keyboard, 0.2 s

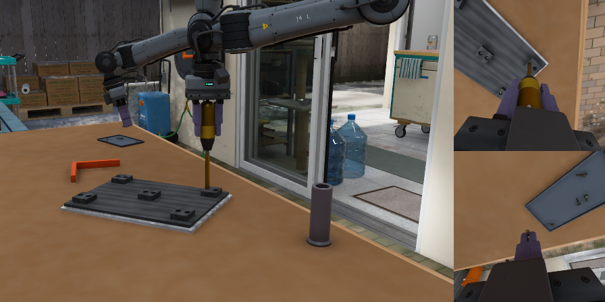R -329 318 1554, 28 96 -1, -28 9 95, 2. L -42 231 1055, -1 100 0, 98 0 20, 35. Base. Camera 400, 0 26 97, 100 -1 0

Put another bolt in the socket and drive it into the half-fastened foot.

R> a5 r1 s46 k3 q3 j3 x1 L> f3 x10
